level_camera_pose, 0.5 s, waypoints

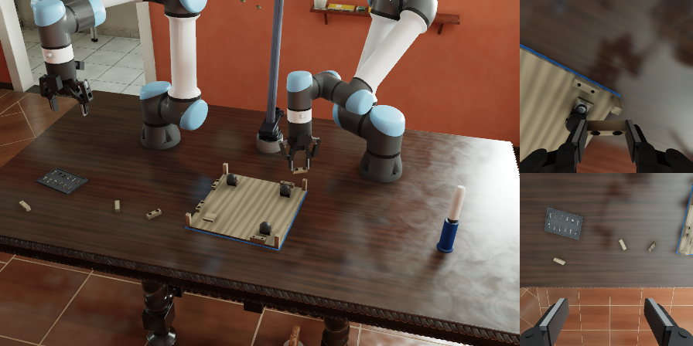R -531 707 1362, 0 100 0, 97 0 -25, 85. L 135 962 1481, 4 99 -15, 99 -2 17, 46. Camera 1075, 0 56 83, 100 -1 0
R367677590500600500597500475085 L534741620504599485599498517046

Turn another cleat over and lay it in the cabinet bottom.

R367677591500600500597500475085 L506746632496593465599500489034
